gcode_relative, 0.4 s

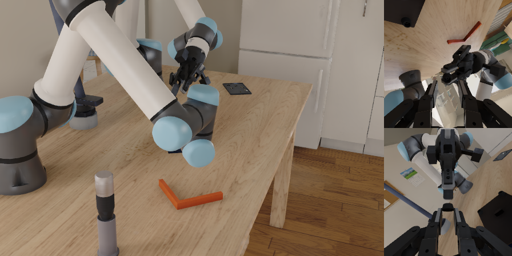R 402 -124 178, -58 81 8, 50 44 -75, 20. L 395 -59 212, 1 -86 -51, 86 -25 44, 36. Camera 890 -1311 658, -31 86 -39, 94 35 2

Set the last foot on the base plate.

T1 G91 G1 X-0.1 Y-0.2 Z0.0 A0.0 B0.0 C0.0 S0.0
T2 G91 G1 X-0.7 Y-7.7 Z-4.0
